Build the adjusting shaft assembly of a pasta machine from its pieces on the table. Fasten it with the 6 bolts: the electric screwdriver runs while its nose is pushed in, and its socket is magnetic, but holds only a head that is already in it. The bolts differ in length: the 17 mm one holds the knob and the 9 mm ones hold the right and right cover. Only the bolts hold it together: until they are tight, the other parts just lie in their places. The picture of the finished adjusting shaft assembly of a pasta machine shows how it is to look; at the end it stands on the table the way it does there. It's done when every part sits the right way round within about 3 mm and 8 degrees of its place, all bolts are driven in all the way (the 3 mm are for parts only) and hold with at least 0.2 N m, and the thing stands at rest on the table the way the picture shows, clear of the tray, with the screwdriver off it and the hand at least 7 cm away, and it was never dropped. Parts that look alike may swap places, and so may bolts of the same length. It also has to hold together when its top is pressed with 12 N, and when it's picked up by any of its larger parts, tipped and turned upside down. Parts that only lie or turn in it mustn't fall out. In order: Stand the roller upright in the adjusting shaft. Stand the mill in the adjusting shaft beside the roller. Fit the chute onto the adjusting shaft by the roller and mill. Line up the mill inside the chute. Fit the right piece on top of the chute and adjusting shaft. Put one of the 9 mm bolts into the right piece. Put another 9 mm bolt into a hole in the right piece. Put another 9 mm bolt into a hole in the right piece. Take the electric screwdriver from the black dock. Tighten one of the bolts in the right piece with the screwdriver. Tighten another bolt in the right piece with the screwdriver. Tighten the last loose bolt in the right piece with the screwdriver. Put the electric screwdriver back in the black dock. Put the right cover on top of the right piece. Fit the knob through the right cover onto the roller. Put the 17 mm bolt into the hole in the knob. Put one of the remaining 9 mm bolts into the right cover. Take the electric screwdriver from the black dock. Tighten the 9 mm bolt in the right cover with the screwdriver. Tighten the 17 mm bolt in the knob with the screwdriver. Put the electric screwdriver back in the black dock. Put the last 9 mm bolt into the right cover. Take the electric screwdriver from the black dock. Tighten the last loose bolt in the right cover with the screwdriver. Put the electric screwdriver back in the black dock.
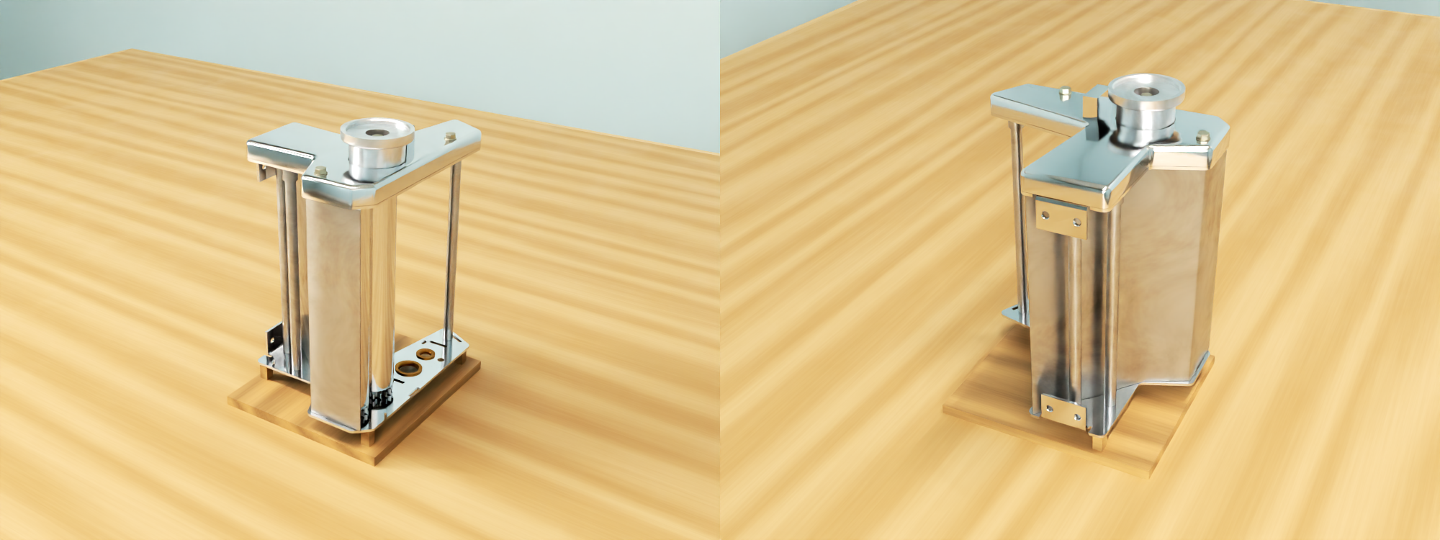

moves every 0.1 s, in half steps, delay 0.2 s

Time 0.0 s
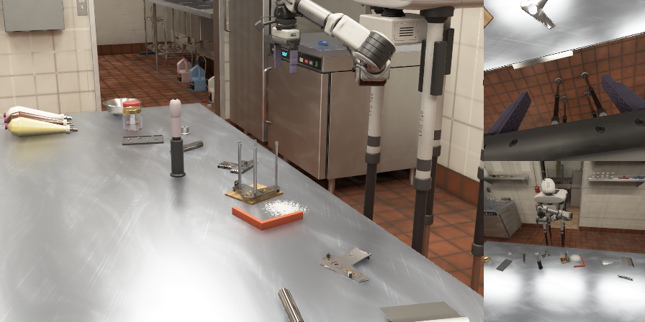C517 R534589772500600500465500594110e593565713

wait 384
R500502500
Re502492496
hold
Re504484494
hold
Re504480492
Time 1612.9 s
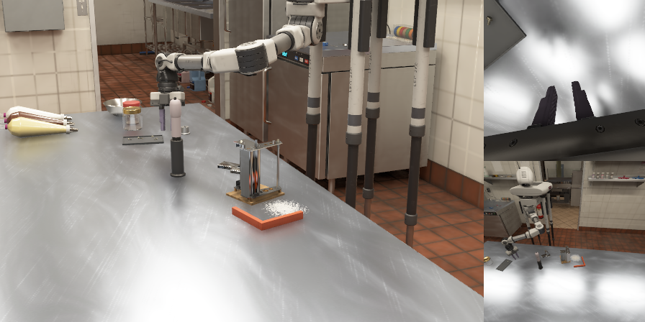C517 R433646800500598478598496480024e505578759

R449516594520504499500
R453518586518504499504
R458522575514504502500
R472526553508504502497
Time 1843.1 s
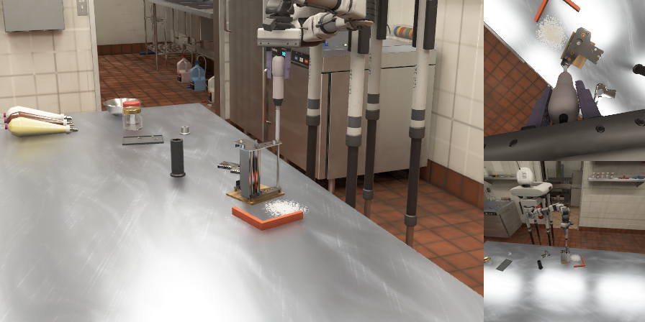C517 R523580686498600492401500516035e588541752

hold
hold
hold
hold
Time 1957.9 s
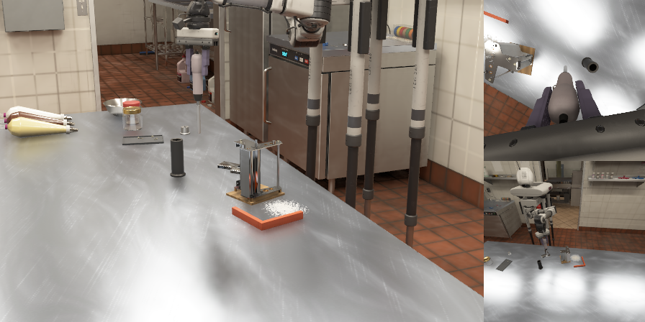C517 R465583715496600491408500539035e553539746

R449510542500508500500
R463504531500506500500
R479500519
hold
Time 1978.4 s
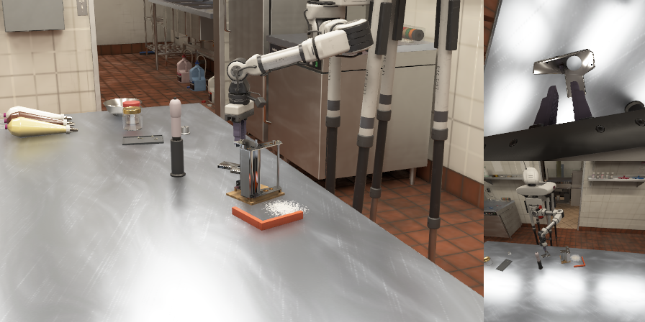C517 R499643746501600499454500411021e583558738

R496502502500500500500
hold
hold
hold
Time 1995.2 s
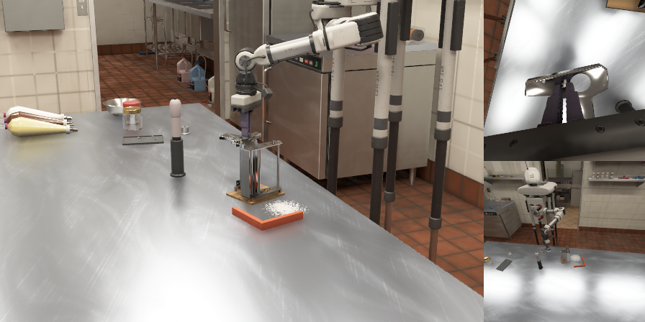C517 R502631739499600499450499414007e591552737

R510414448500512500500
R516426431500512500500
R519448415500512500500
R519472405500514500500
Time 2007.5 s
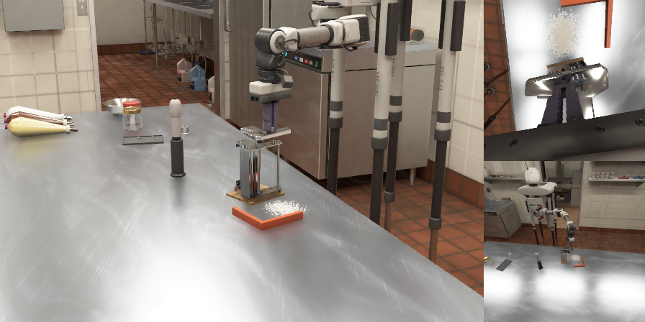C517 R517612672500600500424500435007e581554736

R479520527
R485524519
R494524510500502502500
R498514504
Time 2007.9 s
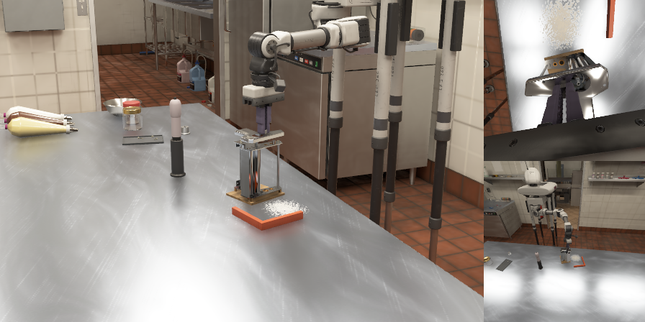C517 R513616678500600501424501435007e581555736

hold
hold
hold
hold
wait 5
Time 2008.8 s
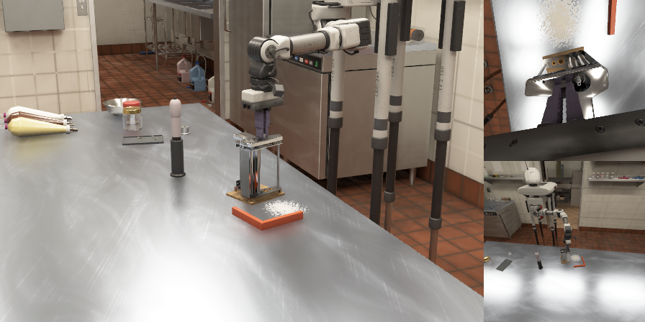C517 R513618678499600501424500435007e582557736

R500500500
R500504500
R500506500
R500508500
R500508500
R500508500
R500508500
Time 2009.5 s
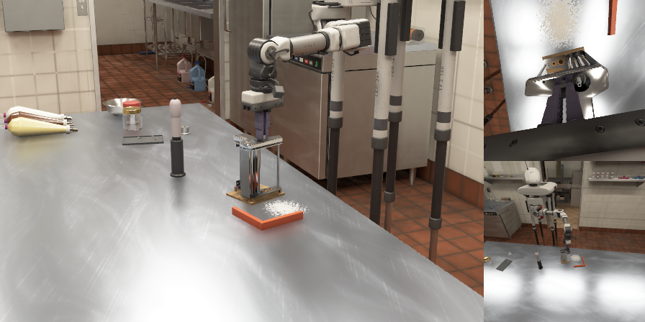C517 R513620678499600501424500435007e582557736

R500508500
R500500500
hold
hold
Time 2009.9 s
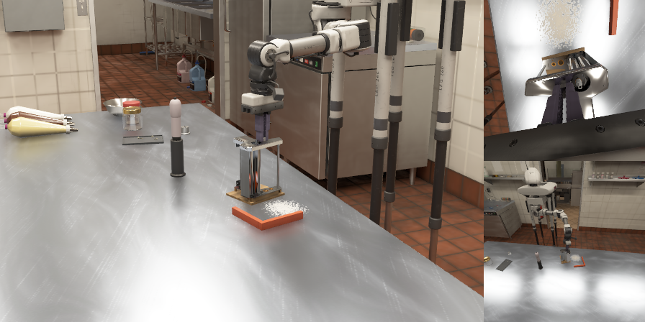C517 R513621678500600501424500435007e582558736

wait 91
R500498500
R500496502
hold
R500500502
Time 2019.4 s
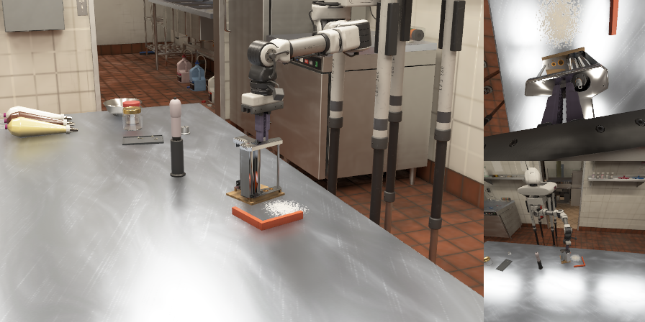C517 R513621678499600501424500435007e582558736

R500504502
R500506502
R500506500
R500500500
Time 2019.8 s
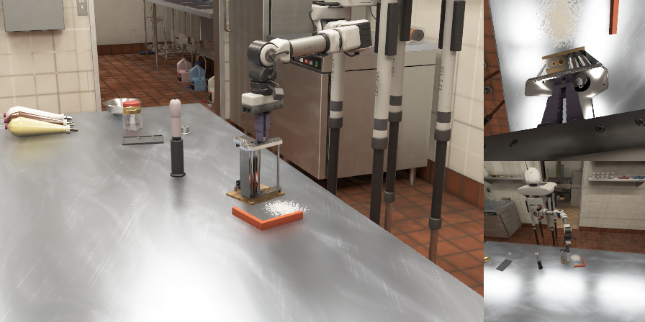C517 R512621679499600501424500435007e582558736

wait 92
R500500500500500500514
R500500500500500500507
hold
hold
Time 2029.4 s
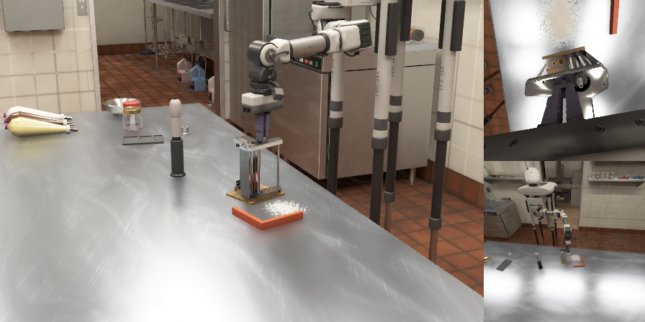C517 R513621679500600501424500435007e582558736

hold
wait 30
R500498500
R500482502
R498464506500500500504
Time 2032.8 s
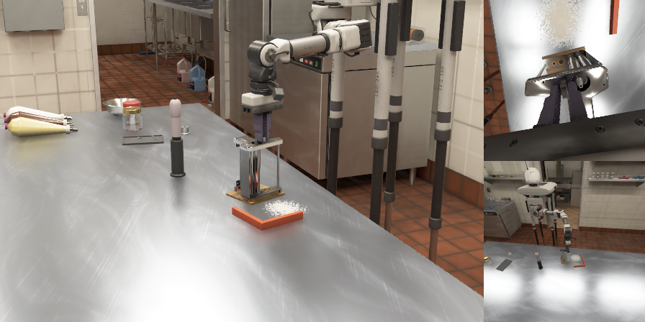C517 R513621679499600501424500435014e582558736

R491450524498504500500
R482448547498510500503
R472462571496512500500
R465482589496514500505
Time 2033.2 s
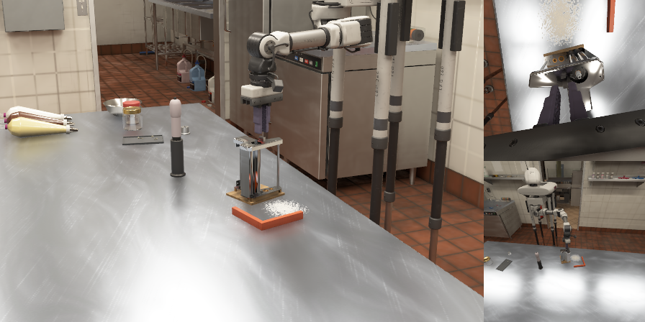C517 R511613683499600500422499437014e585552737

R465496597496516500500
R465502599496518500503
R463502599494518500500
R461500597494520500504
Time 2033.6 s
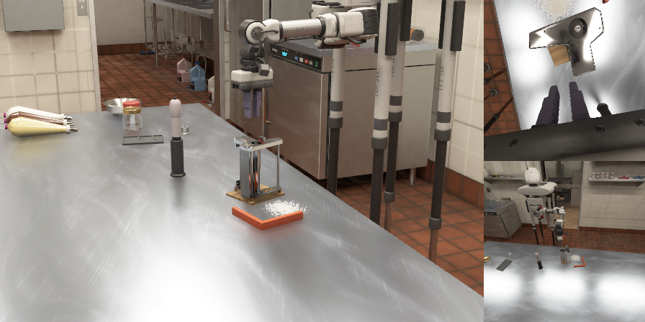C517 R505609699499600497417498445017e588549738

R459500597494520502500
R461502597496522502500
R461500597494524500500
R459500597494524500505
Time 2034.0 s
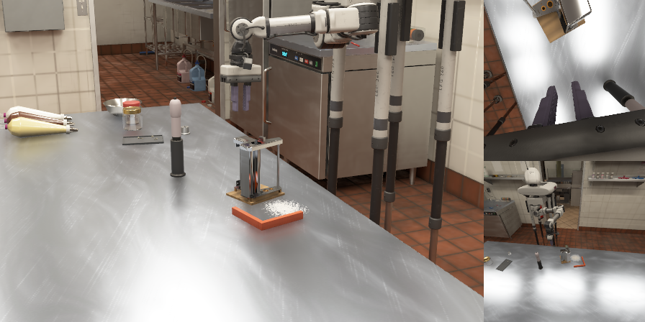C517 R497609720498600492410494458023e587546738

R459500595494524500500
R459500593494524500500
R459500595492524500500
R461500595492526500505
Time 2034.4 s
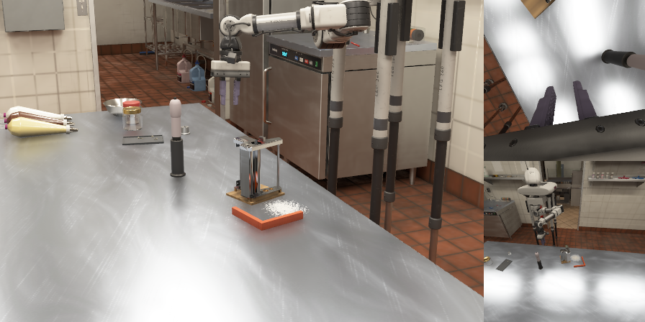C517 R488609741496599487404493475028e580543738

R461500595492526502500
R461498595492526502503
R461498595492526500500
R463496595492526500503
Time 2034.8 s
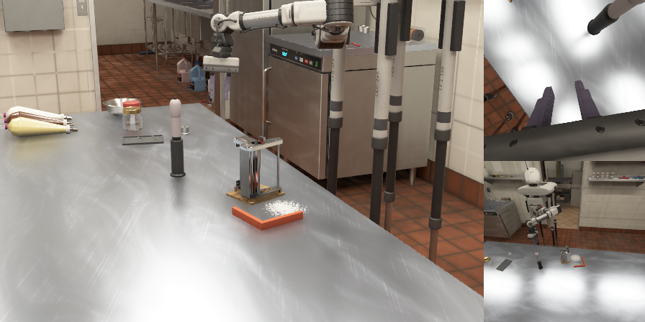C517 R479609761492598482401491494033e568540739

R463498595492526500500
R461500597492526500500
R461502595492526500500
R461502595492526502505
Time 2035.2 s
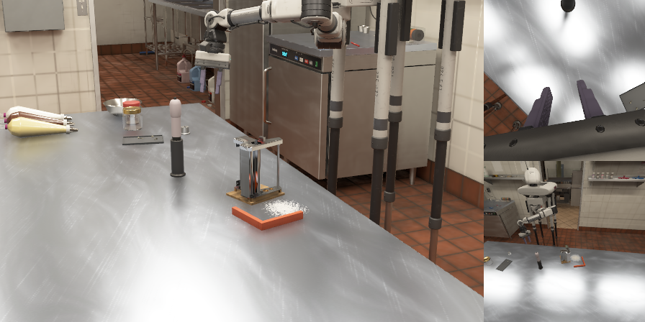C517 R471609782488597478401491514039e551537744

R461502595494526502500
R463502597494526500500e418504549
R461500599492526500500
R461498599492524502505
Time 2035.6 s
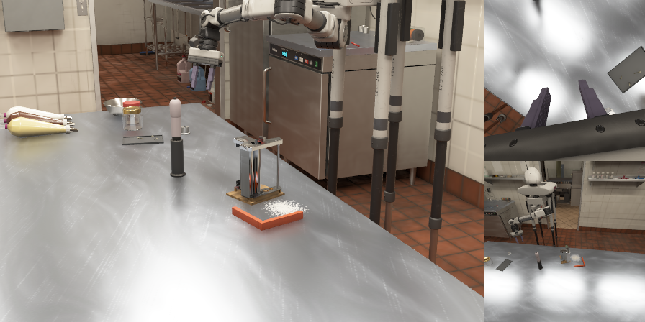C517 R463609803483595475406492533044e533536752

R461502597494524502500
R461508595494522500500
R463528589494522500500
R467550581494522502504
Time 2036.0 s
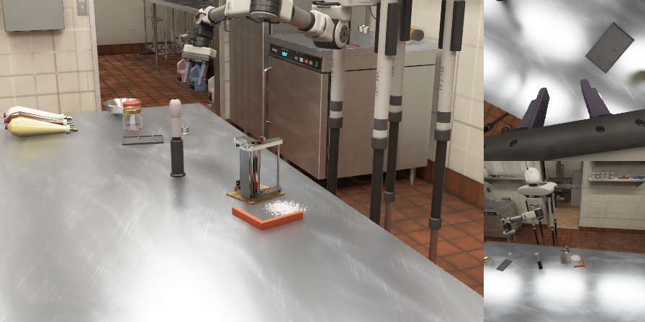C517 R454609824478594473414494550049e515536765

R474570565494520502500
R480584551494518500500
R483594539494518500500
R487598530496516502500
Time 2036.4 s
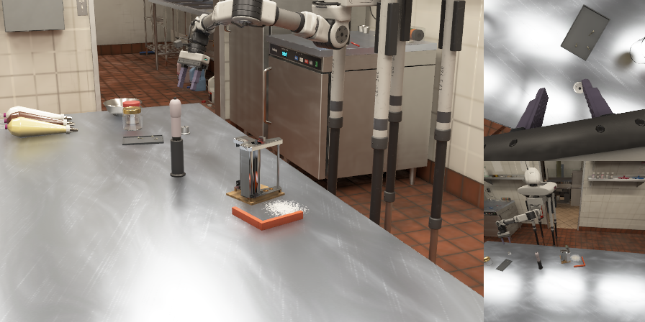C517 R447619842473592472423497564053e502542780

R491594526496514502500
R491586522498512500505
R491566518498510500500e485546521
R492544512
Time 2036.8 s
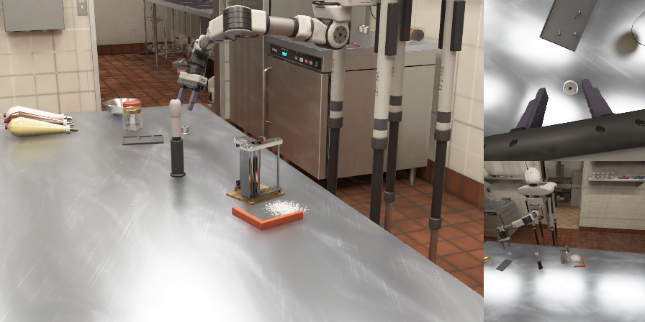C517 R444640849469591472431499572053e495553788

R496522506
R500508502500502500497
hold
hold
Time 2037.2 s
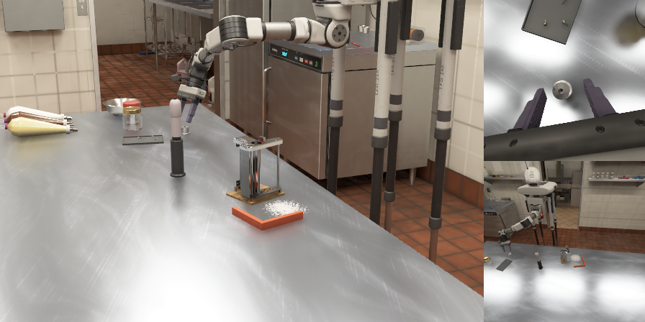C517 R443650852468591472434500575058e492560792

hold
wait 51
R500500500500498500500
R500500498500490500500
R498500496500480500500
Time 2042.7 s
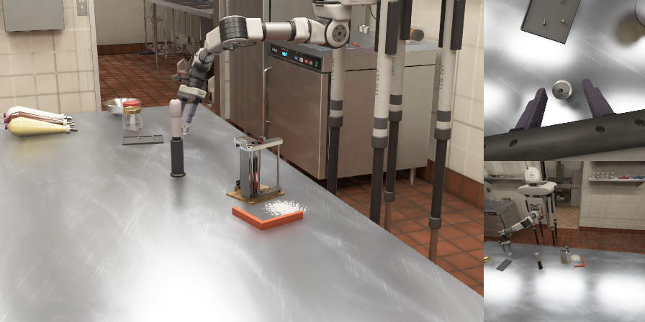C517 R443650852468591472435500576055e492560792

R498500496500466500500
R498498496500452500500
R498498494500442500500
R500498494500438500500
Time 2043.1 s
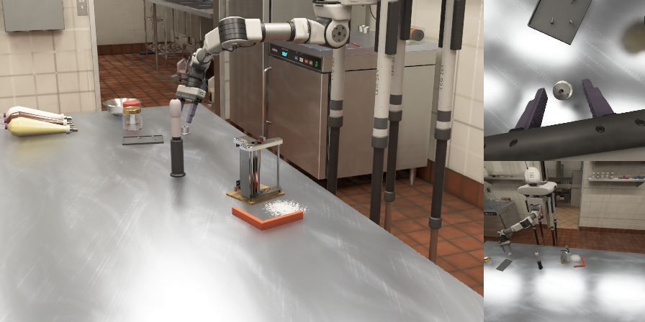C517 R442650851473591468424500565055e491561794

R502498494500436500500
R500498498498436500500
R500500498498442500500
R500498498500448502500
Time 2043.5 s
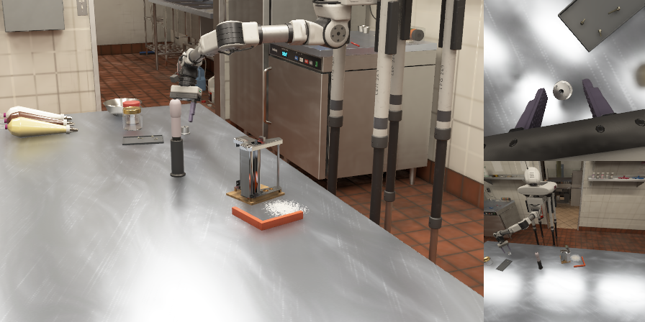C517 R442650850489591459403500525055e489565799

R498498498500458502500
R498500498500470500500
R500500498500484500500
hold
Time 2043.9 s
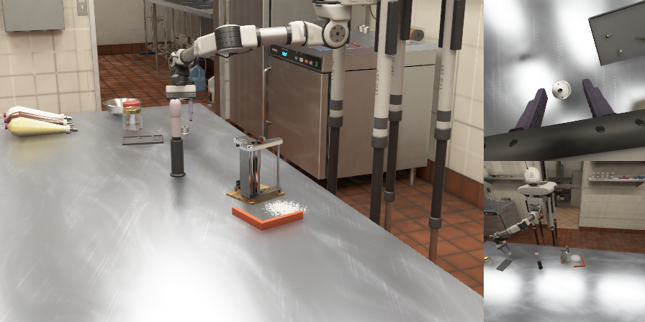C517 R442649849505591458401499486055e488568804

R500500500500500500500
hold
hold
hold
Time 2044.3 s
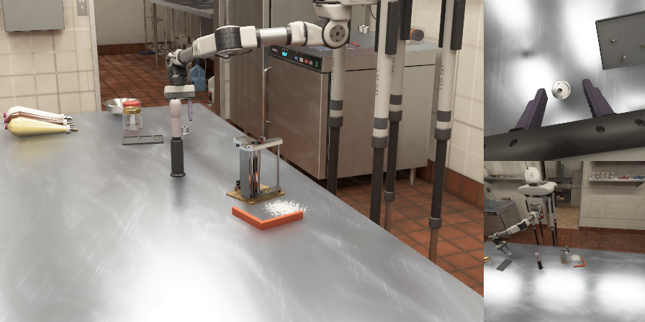C517 R442650849509590458402500479055e488569804

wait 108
R500502500498500500500
R502508498488500496500
R506516498478500495503
R510520500472500493500
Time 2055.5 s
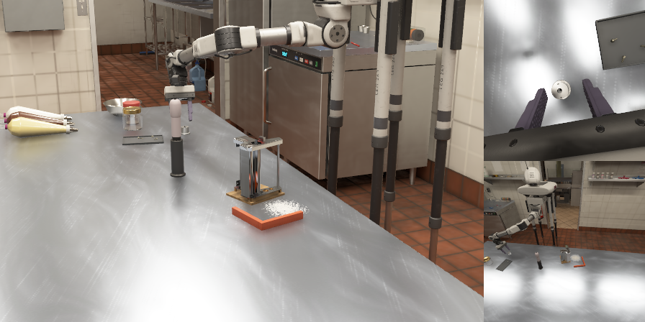C517 R442650849509590457402500479055e488569805

R512522498468500493497
R512522498468500493500
R510524498472500495500
R506526498484500497500e500510546
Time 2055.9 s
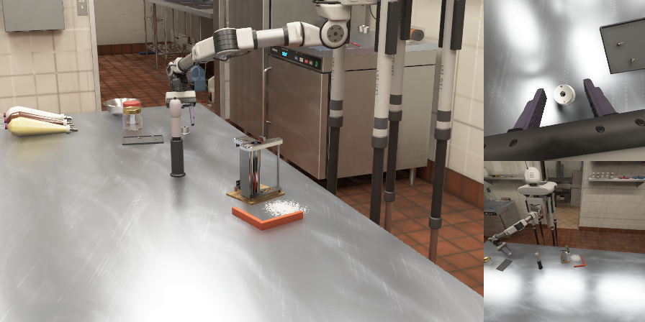C517 R444654849514578439402500479058e486573816

R502524498492502498500
R498512500
R502506500500500500500
R500500500
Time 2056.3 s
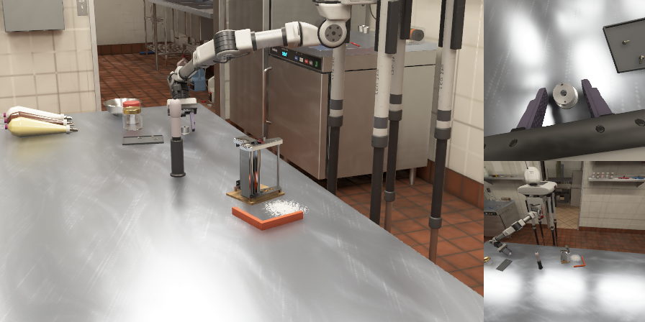C517 R445659848515570430402500479052e486576826

hold
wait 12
R500502500
R500506502
R500506502
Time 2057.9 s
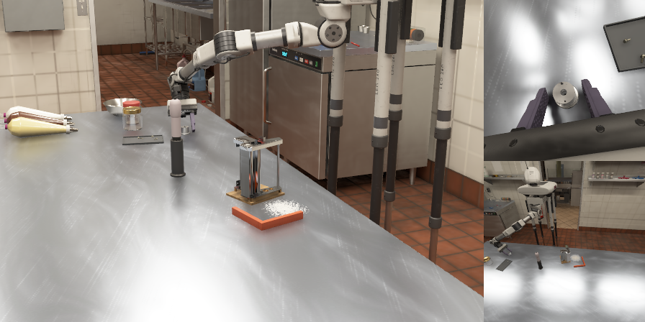C517 R445660848515570430402500479052e486576826

R500504500
R500504500
R500506500
R500500500
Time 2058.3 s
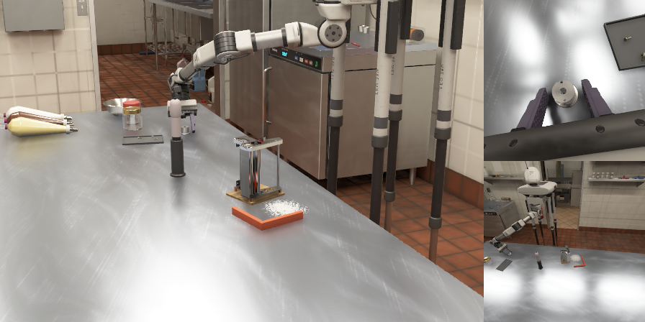C517 R445660849515570430402500479052e486577827

hold
hold
hold
hold
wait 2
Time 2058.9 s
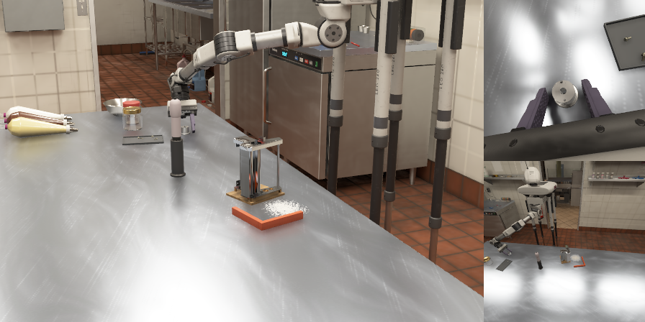C517 R445660848515570430402500479052e486577827

hold
hold
R500500500500500500460
R500500500500500500460
R500500500500500500460
hold
R500500500500500500460
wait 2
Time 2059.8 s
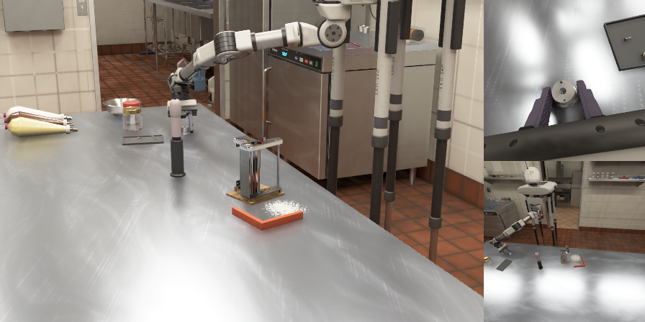C517 R445660848515570430402500479038e486577827

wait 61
R500492500504500502500
R500480500510500504500
R500476500526500505500
R500482502544500507500
R500488502556500510500
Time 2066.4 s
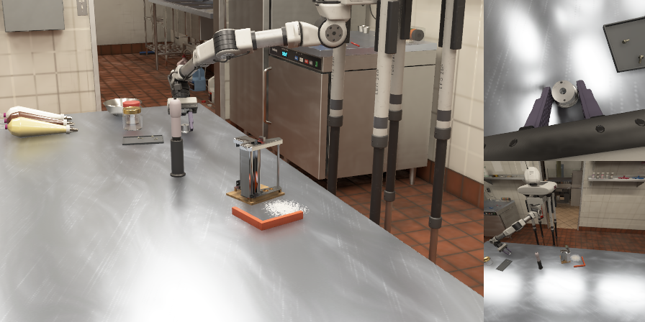C517 R445658849513574435402499479038e486575824

R498488504562500512500
R498486504566500512500
R498486504566500512500
R500492502566500514500
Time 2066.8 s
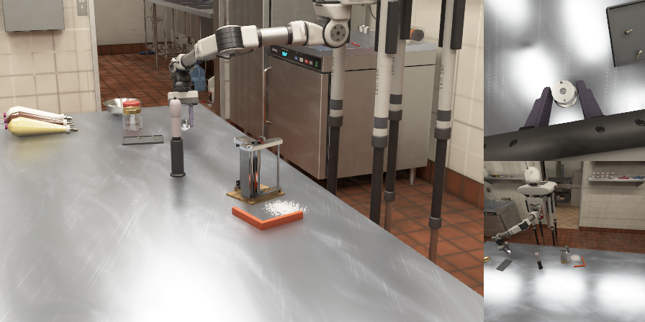C517 R445655849506595470402500480038e489569801

R500496500566500514500
R498500500566500512500
R498504500566500512500
R498508502566500514500
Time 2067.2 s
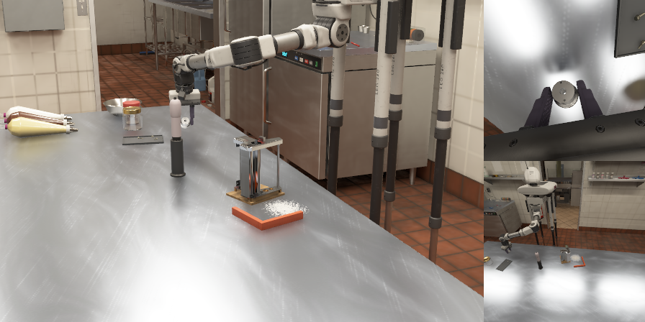C517 R445653849497598518402500480038e502574774

R498508504566500514500e597620459
R498510504562500514500
R498512502556500512500
R500516500542500509500
